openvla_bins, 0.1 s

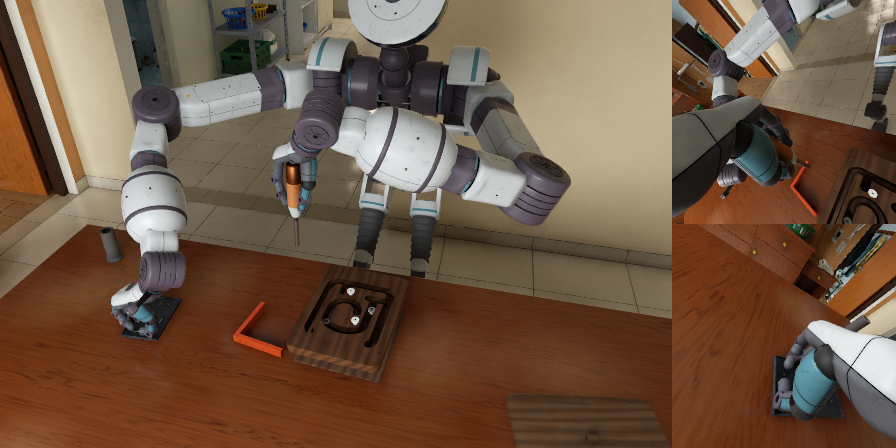R -488 265 1345, 2 83 56, -88 -25 41, 8, tips 24 38 133, 26 79 135, 9 54 93. L -89 -52 1189, -3 87 50, 62 41 -67, 24, tips 21 -33 153, 34 -77 154, 8 -78 154. Base. Camera 971, -2 -83 -56

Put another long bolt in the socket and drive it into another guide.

128 128 128 128 128 128 18 128 128 128 128 128 128 128 128 128 121 113 134 129 128 126 19 128 128 128 128 128 128 128 128 128 128 128 128
